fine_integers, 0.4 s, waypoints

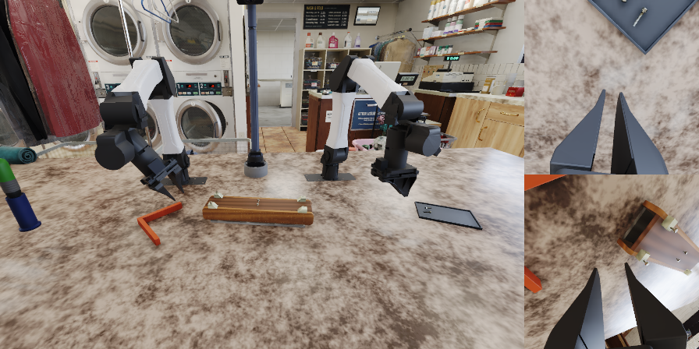R 339 -225 854, -1 55 -84, -62 65 44, 28. L 325 435 830, 3 6 -100, 100 5 4, 14. Camera 922 -11 1167, -91 4 -41, 5 100 -1
33922,-22533,85353,-9336,26934,8124,2779,32513,43508,82978,-21432,-22666,-1080,1417

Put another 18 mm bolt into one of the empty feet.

33905,-22519,85335,-9337,26936,8127,2789,32190,51309,79795,-20404,-21609,-2563,1411
